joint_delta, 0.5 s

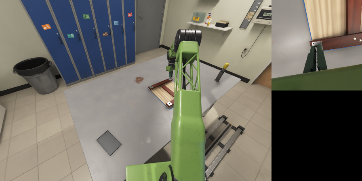R joints 15 57 72 -9 62 140, 966 -281 53, -21 -9 -97, -50 87 3, 6. Torso joints 580. Base. Head -5 42. Camera 24 187 748, 74 -7 -67, -9 -100 0

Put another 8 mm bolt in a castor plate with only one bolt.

R503507486506493540494 B500500500 E501500
